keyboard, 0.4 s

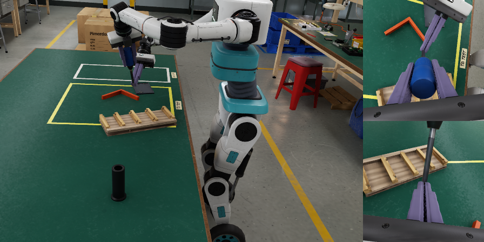R -180 606 1533, -15 55 -82, -98 0 18, 2. L -192 478 1455, 8 89 45, 90 -25 35, 35. Base. Camera 724, 3 46 89, 100 -7 0

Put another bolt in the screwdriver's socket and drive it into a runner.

R> s1 z10 L> x35
